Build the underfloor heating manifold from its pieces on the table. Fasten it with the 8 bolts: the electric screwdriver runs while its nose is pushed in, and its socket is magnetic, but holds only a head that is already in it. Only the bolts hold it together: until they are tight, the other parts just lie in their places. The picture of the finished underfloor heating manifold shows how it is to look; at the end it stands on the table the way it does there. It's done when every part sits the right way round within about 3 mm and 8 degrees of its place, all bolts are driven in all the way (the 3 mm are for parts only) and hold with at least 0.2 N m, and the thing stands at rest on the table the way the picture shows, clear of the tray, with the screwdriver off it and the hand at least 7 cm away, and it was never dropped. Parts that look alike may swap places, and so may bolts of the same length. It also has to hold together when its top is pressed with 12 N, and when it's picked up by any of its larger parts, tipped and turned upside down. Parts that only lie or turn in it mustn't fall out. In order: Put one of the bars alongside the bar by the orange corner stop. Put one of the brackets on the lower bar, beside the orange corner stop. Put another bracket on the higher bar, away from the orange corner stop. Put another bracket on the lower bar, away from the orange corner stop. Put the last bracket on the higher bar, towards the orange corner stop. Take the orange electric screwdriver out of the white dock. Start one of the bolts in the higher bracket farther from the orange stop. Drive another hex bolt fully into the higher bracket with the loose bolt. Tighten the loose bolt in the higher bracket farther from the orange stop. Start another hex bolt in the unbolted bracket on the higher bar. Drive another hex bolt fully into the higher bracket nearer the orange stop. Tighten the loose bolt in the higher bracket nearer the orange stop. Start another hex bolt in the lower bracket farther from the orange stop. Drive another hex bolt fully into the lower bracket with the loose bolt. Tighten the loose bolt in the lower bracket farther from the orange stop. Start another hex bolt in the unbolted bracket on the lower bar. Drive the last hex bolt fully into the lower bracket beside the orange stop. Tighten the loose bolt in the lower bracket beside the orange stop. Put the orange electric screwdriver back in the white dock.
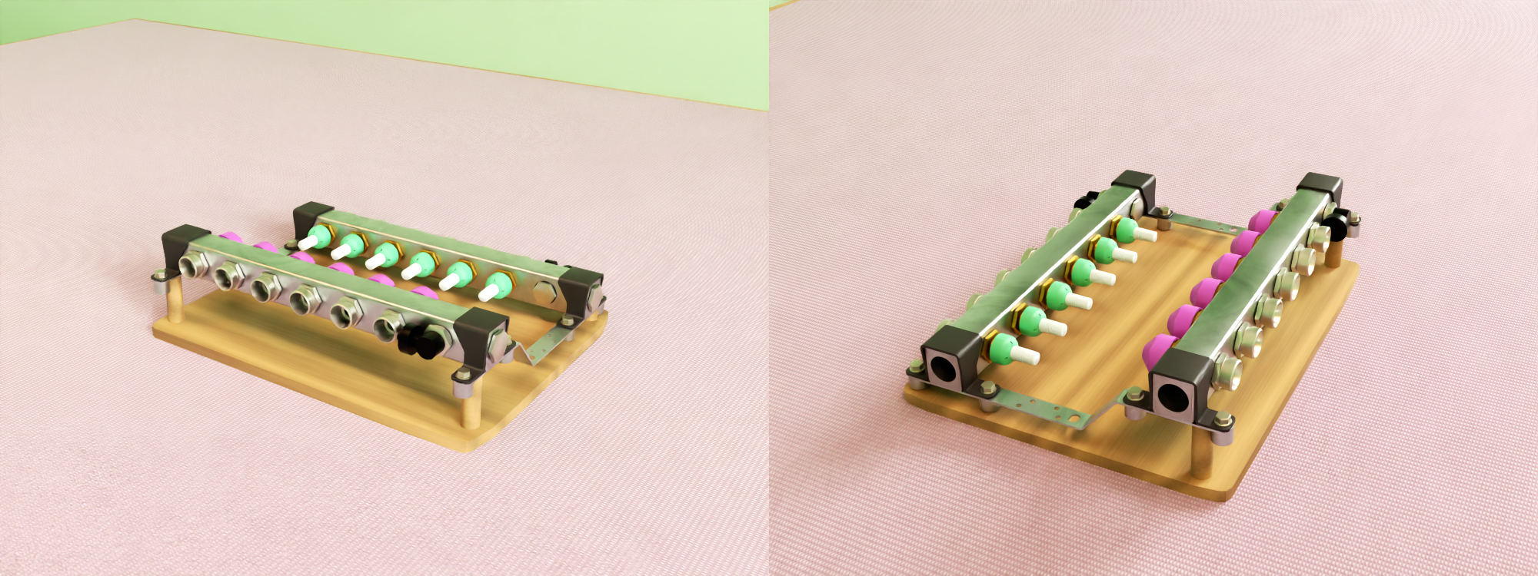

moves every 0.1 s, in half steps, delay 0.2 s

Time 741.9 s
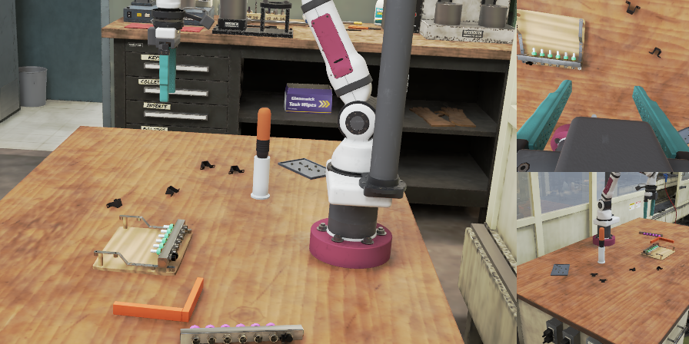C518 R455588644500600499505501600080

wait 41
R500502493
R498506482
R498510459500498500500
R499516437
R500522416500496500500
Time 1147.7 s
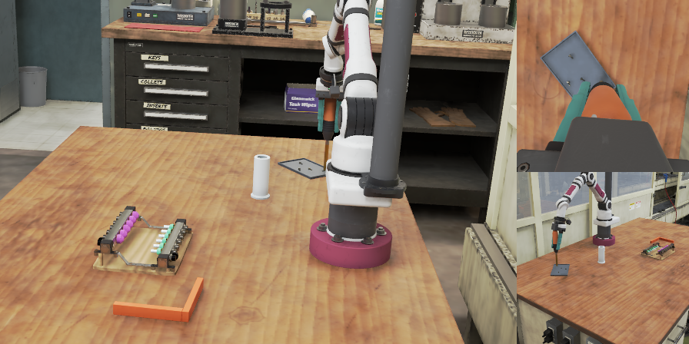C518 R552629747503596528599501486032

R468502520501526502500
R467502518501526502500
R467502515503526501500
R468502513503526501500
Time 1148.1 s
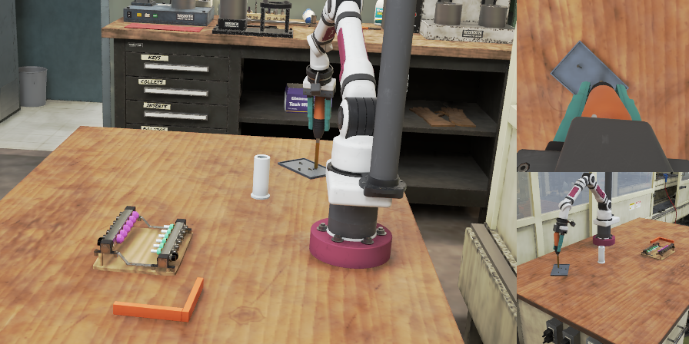C518 R545629750509596527595500468032

R467502511501526502500
R465502512501526502500
R465502512500526500500
R462502511500526500500
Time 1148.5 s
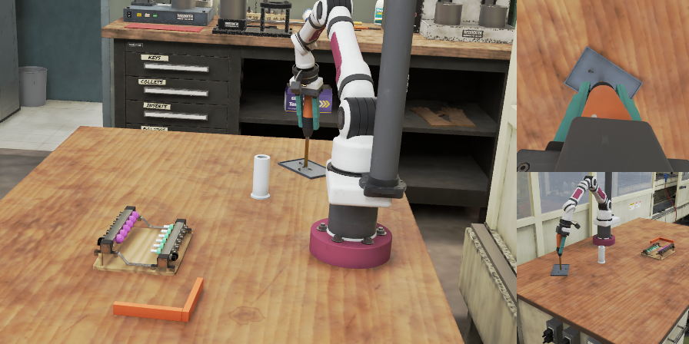C518 R539629753514596525587500450032

R462502511501526502500
R465502512501526502500
R467500511501526502500
R472500508501522502500
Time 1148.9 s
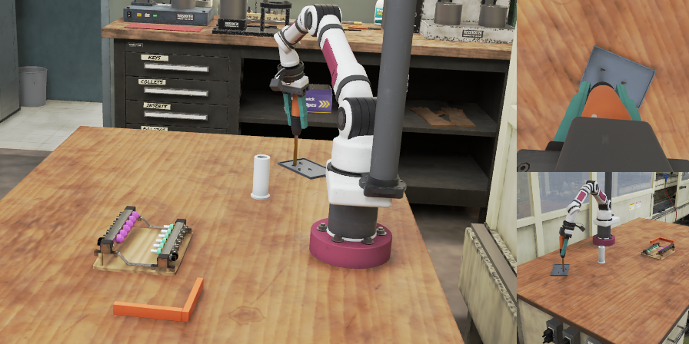C518 R531629755519596522576500435032

R481500507501514502500
R487500506501508502500
hold
R498500501500500500500
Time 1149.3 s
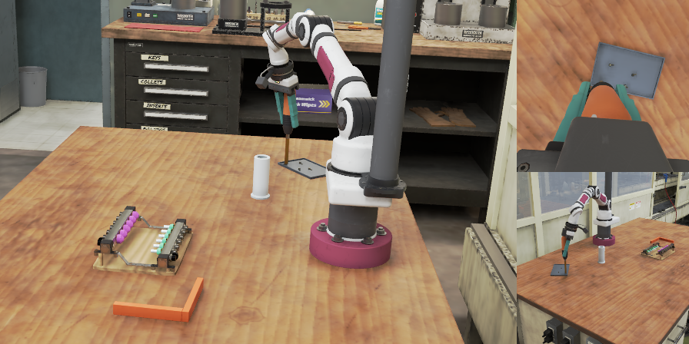C518 R527629757521596520567501426032

hold
hold
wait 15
R498500501
R497500502
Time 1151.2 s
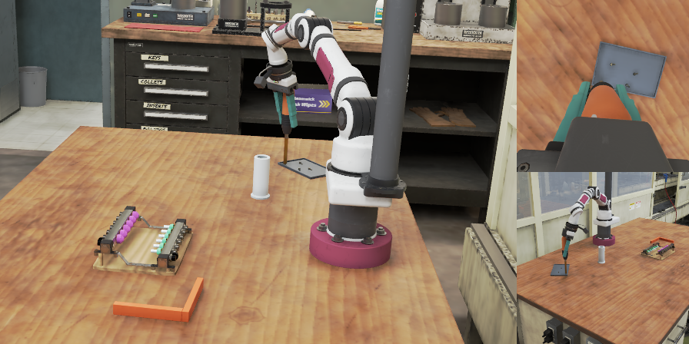C518 R527629757521596520567501426032

R493500504
R490502504500498500500
R490502504500492500500
R492502502501484502500
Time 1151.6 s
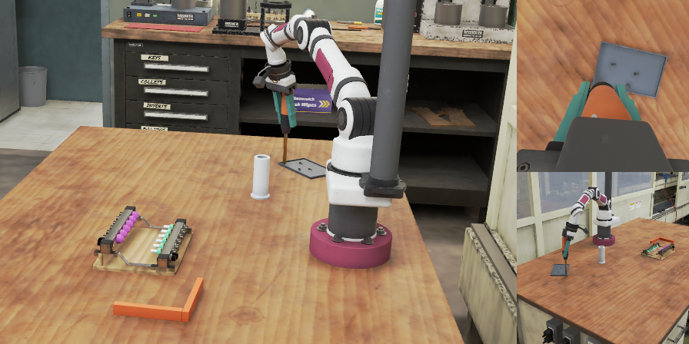C518 R526629757521596520568500426032

R493502504499472503500
R495500503499468503500
R496498500499474503500
R497496499499484503500
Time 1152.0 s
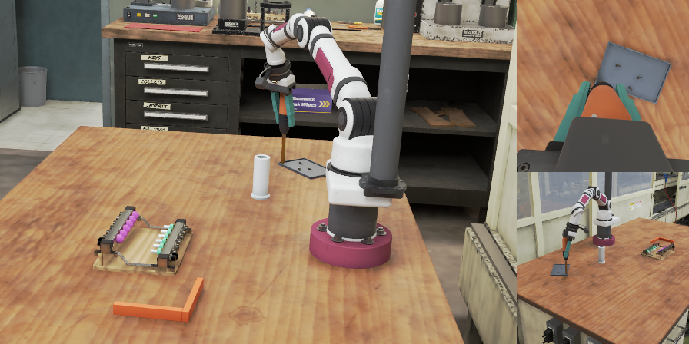C518 R524629758518596523579500439032

R500490500499494503500
R507486500498506508500
R517486501499518517500
R528490499500528526500
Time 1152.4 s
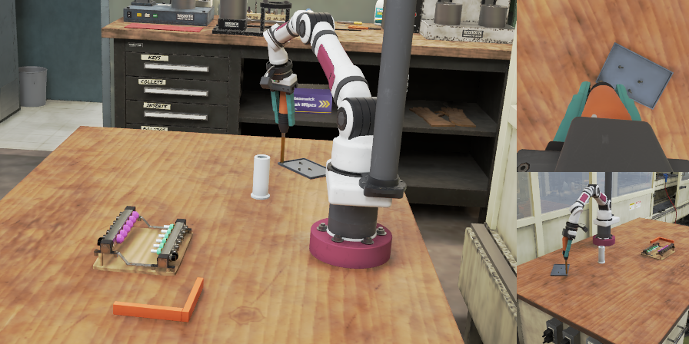C518 R525628758514596523582502443032

R537494496499540533500
R541498494498546539500
R543506490497546542500
R544510487497546542500
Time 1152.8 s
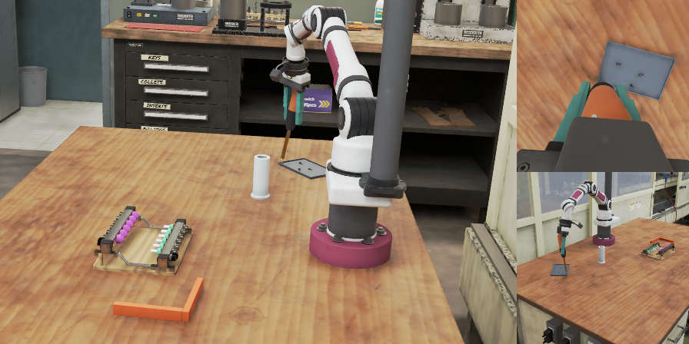C518 R531627757497598521562518424032

R540510485497548542500
R536512483496548543500
R532512480497546542500
R528516476496546540500
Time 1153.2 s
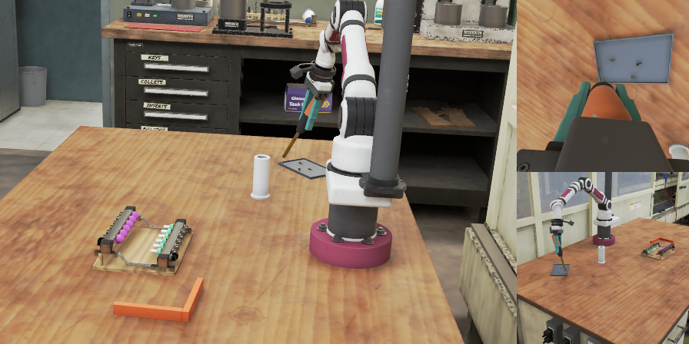C518 R539629755475594524526530408032

R524518474496548540500
R519520474497546542500
R516518472496544540500
R512516474498538534500
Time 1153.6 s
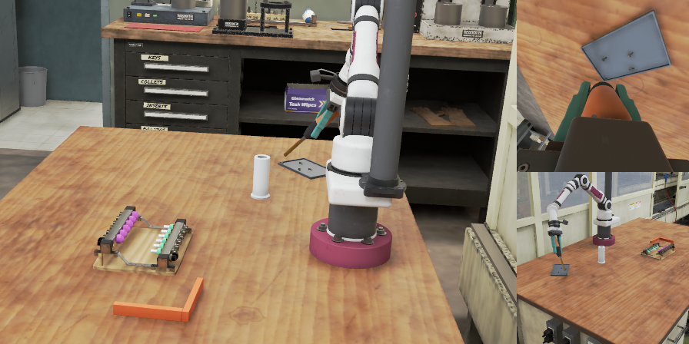C518 R544633750458584534485530406032

R507512481497528525500
R503506489498518515500
R500502496
hold
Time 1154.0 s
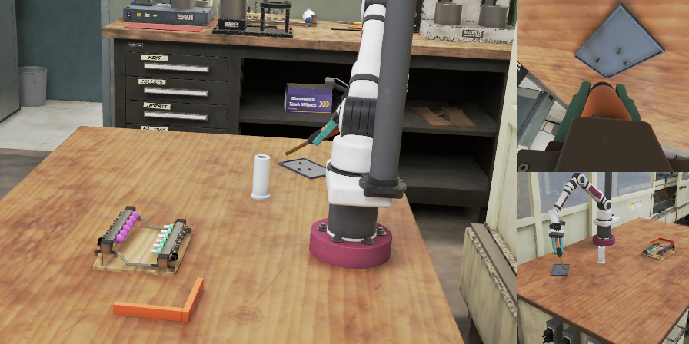C518 R546636746451576542460523412032

hold
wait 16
R502500499
R501504497501500502500
R500510496502500503500
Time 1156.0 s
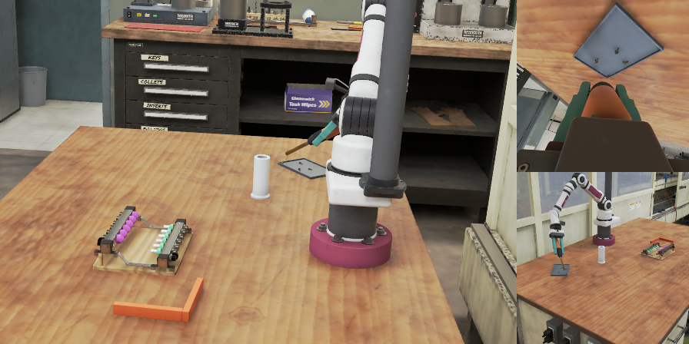C518 R546636746451576543459523412032

R500518493504500507500
R501522490504500507500
R501524490504500507500
R501522490504500507500
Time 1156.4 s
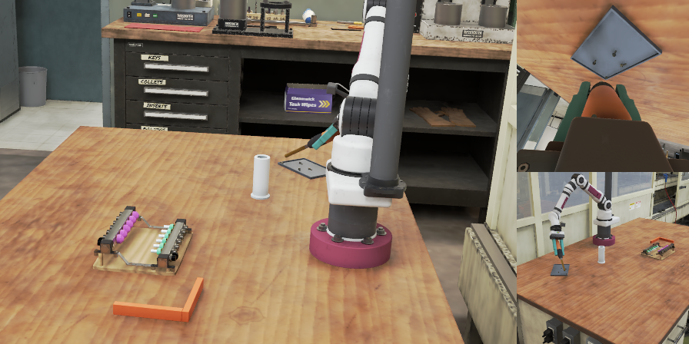C518 R546640744448573545458524412032

R499522491505500509500
R499518494504500507500
R499514498504500507500
R499510498505500504500
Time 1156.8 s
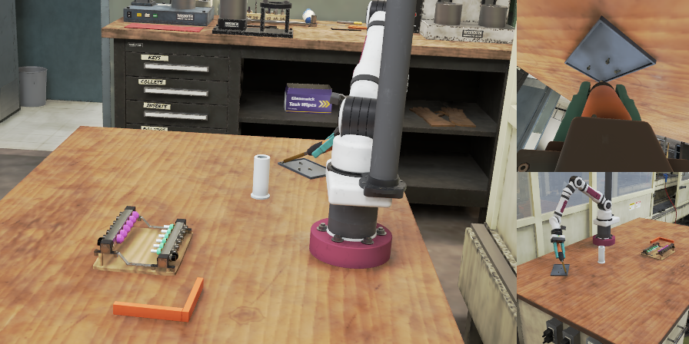C518 R546644743445569547457524413032

R498508501505500504500
R496506500499502506500
R496504500493504507500
R496502500480510513500
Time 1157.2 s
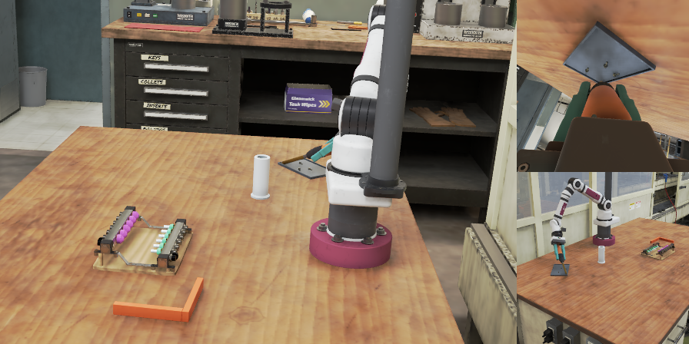C518 R545646743442565549455524414032

R497502499467518523500
R496502498455524530500
R494502499450528533500
R493500497448530534500
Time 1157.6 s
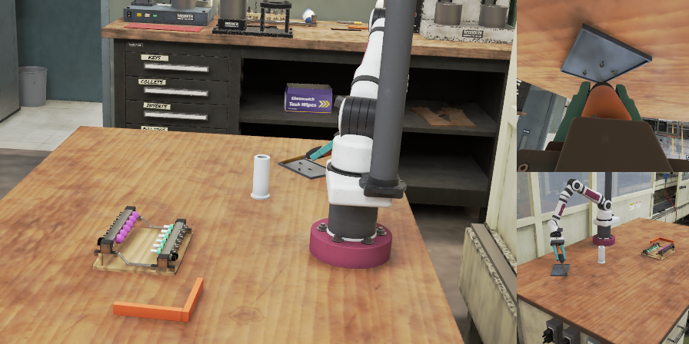C518 R545647743438566542444499417032

R495500496448530534500
R495500496448528534500
R496500498450526533500
R496500498457522526500
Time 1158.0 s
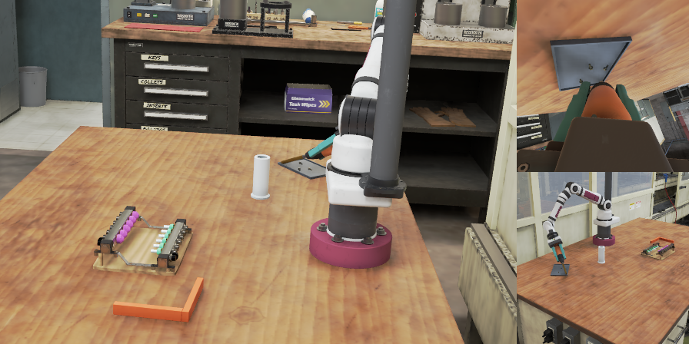C518 R544646742429563532434457439032

R496500498469516519500
R497502499488506507500
R497502499507494493500
R498502501526484482500
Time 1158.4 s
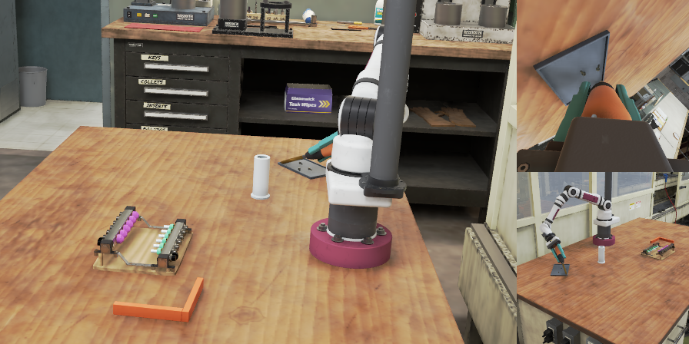C518 R544646742424559528435436458032

R498502501539476472500
R501502502547472466500
R501502502551470464500
R499500503551468464500
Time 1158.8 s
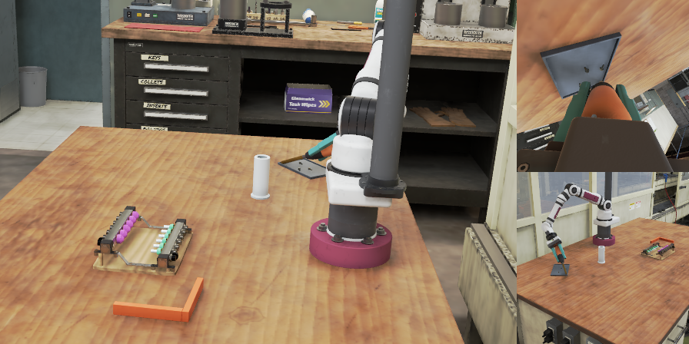C518 R544647742431564534434461436032

R499500503550468463500
R499500503549470465500
R501500502546472467500
R499500503534478475500
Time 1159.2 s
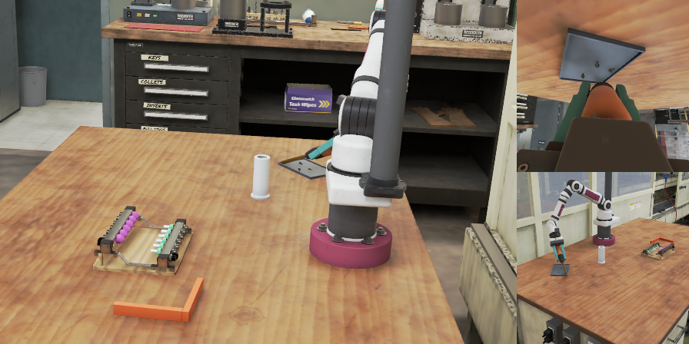C518 R545647743439566544444504417032

R499500503518486487500
R500500500497498499500
R497500499480510513500
R496502498465520524500
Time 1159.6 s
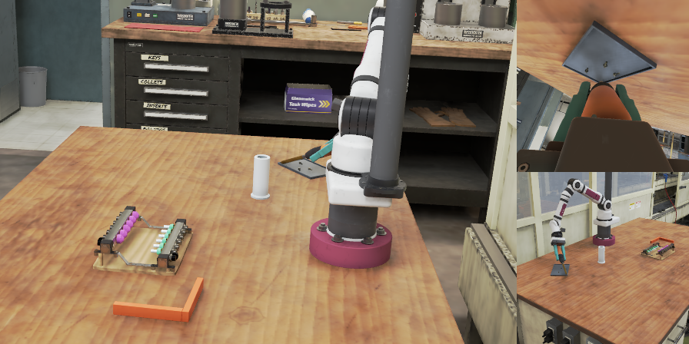C518 R545646743441565548453521414032

R496502498455524530500
R495500496450528533500
R495500496448528534500
R495500496452528532500
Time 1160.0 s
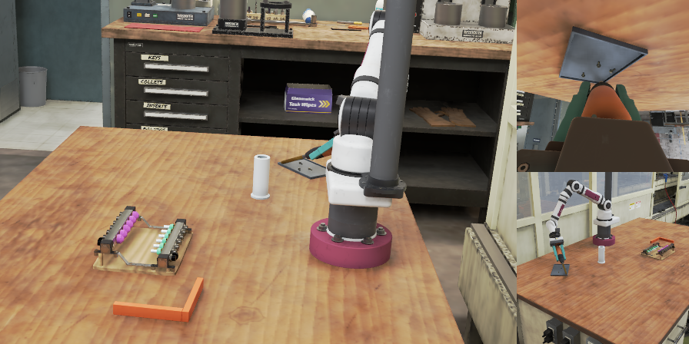C518 R545647743436566539439486422032

R496500498457524529500
R497500499469518522500
R497500499483510510500
R500498500493504504500
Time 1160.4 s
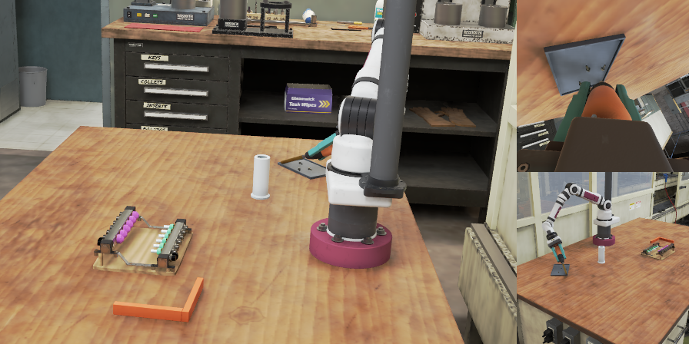C518 R544647742428562531434452442032

R504496500
R509492499499500498500
R513486502500498496500
R516482507502496492500
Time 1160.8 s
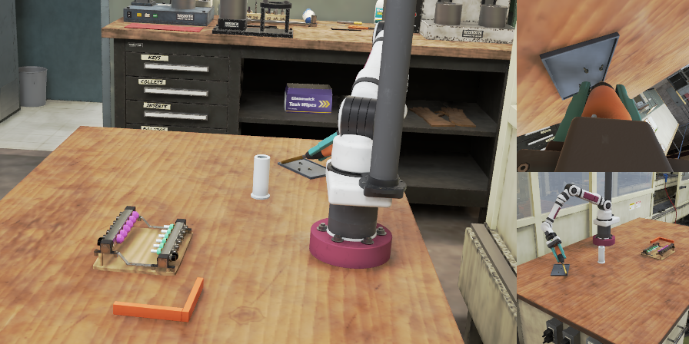C518 R545646742428562530434450445032

R519478512503496486500
R517478513502496485500
R512480512502496487500
R507486507
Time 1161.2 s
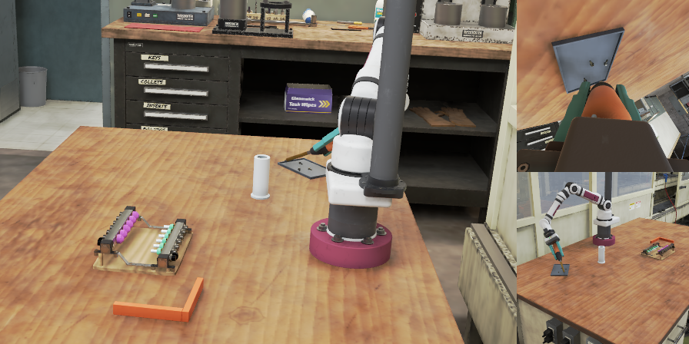C518 R548642744432568529431456442032

hold
hold
hold
hold
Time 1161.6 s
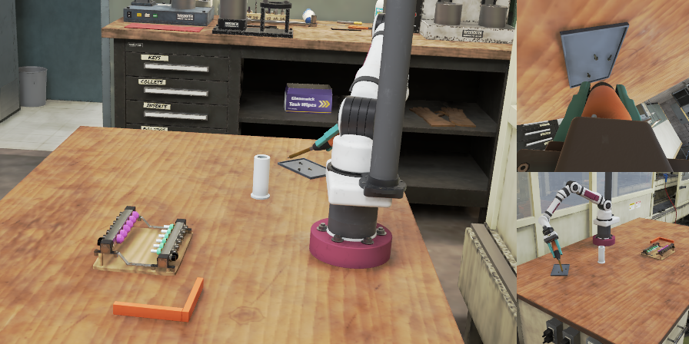C518 R549641745434570528431458441032

hold
hold
hold
hold
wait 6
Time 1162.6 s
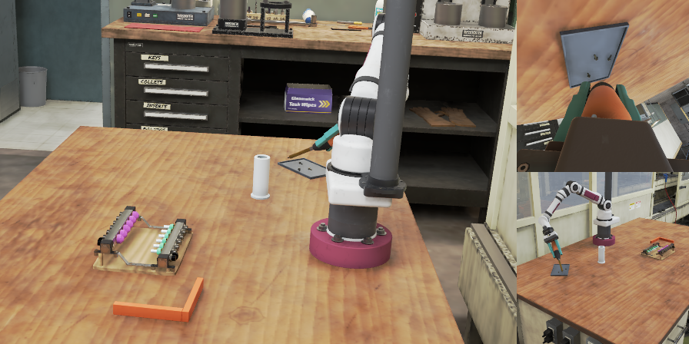C518 R549641745434570528431458441032

hold
hold
hold
hold
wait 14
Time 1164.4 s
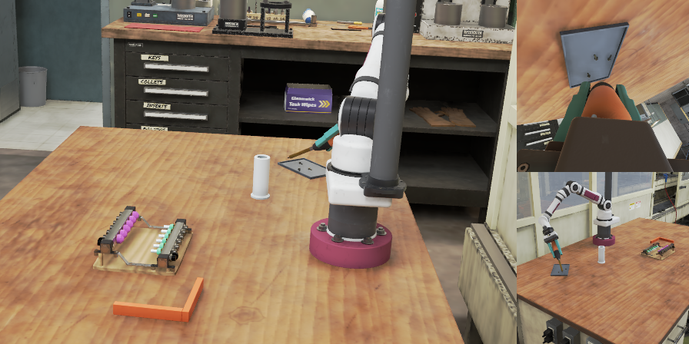C518 R549641745434570528431458441032

hold
hold
hold
hold
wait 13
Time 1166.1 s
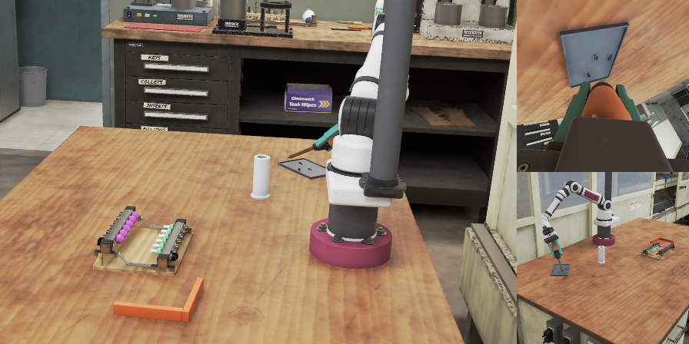C518 R549641745434570528431458441032

hold
hold
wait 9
R500498500502498499500
R496496498503494498500
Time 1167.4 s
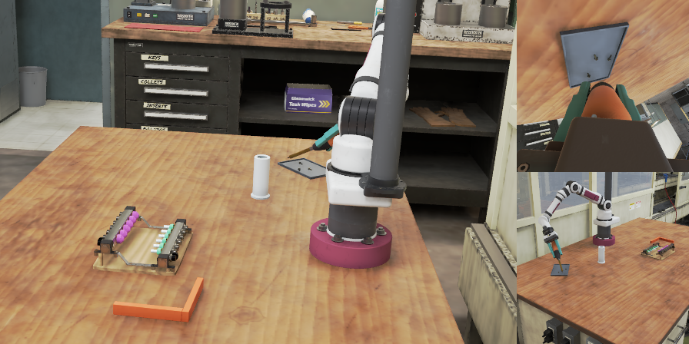C518 R549641745434570528431458441032

R491494494504488495500
R480490486511476491500
R470486481516464488500
R459482476521454485500
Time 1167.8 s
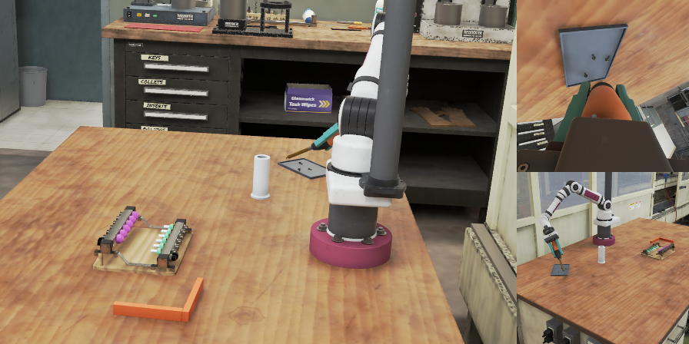C518 R547640743434571525435463434032

R454478472526448484500
R449476470527444483500
R446476470528442485500
R445478468527442486500
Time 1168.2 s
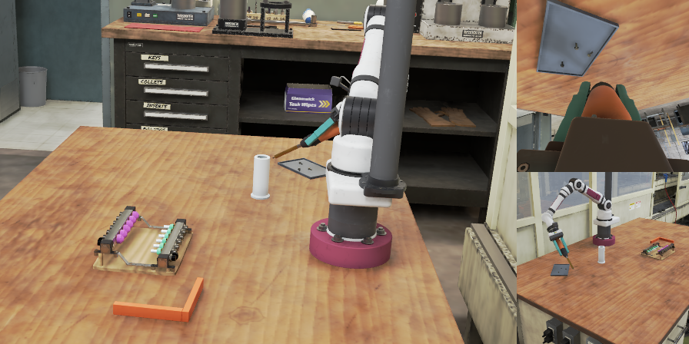C518 R538636738436575515460483410032

R445478468528442488500
R445478468526442489500
R446480465527440490500
R445480463527440490500
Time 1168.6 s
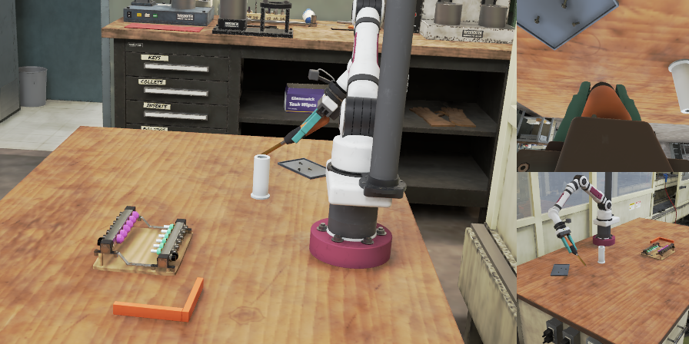C518 R526632731440580504499505400032

R443480460528442492500
R442480458526442493500
R442482458525440494500
R441482457526440496500
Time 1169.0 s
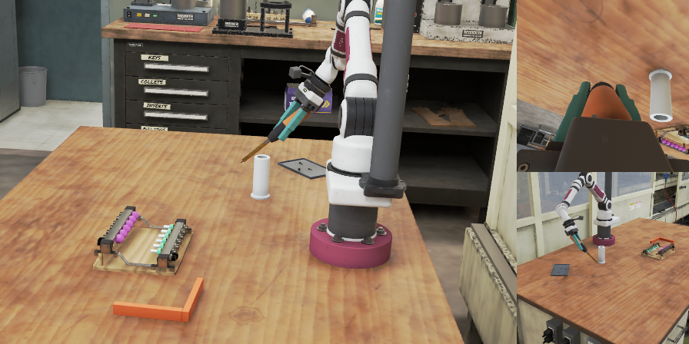C518 R515628723445584496541522411032

R441482454526440496500
R444482450527440498500
R443484446525440499500
R444484443523440500500
